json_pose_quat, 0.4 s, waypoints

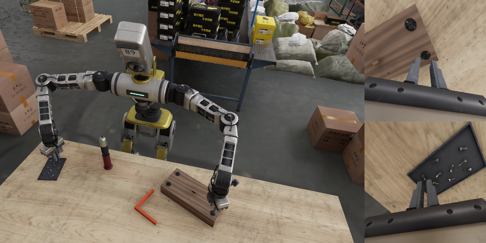R 355 -394 36, -2 -6 -100, 97 -23 -1, 8. L 487 479 113, -1 -1 -100, 88 48 -2, 22. Base. Camera 1074 384 1077, -75 -11 -65, -20 98 7
{"right": {"position": [0.355, -0.394, 0.036], "rotation": [0.017, 0.785, 0.618, -0.028], "gripper": 0.008}, "left": {"position": [0.487, 0.479, 0.113], "rotation": [0.005, -0.509, -0.860, 0.006], "gripper": 0.022}, "base": [0.000, 0.000, 0.000]}

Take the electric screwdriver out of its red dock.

{"right": {"gripper": 0.009}, "left": {"position": [0.485, 0.473, 0.124], "rotation": [0.005, -0.520, -0.854, 0.006]}}
